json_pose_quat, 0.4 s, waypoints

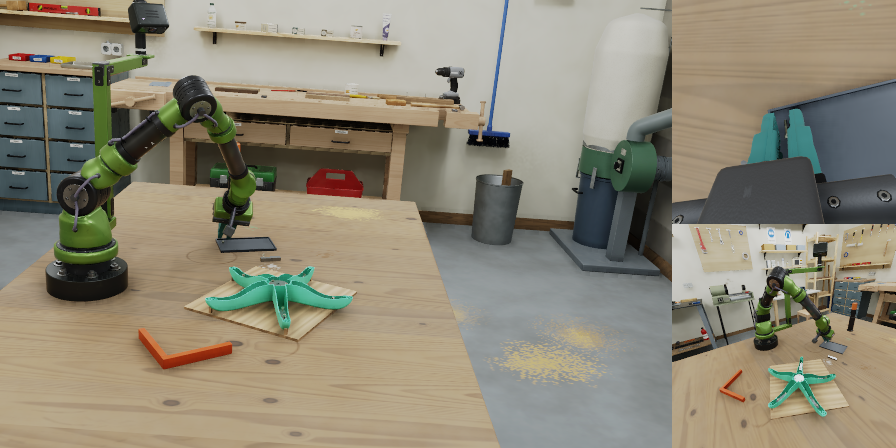R 244 337 33, -28 56 -78, 95 28 -15, 12. Camera 527 -1404 626, 1 95 -30, 100 2 7
{"arm": {"position": [0.244, 0.337, 0.033], "rotation": [0.301, -0.585, -0.740, -0.140], "gripper": 0.012}}

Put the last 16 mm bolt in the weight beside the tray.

{"arm": {"position": [0.242, 0.336, 0.022]}}
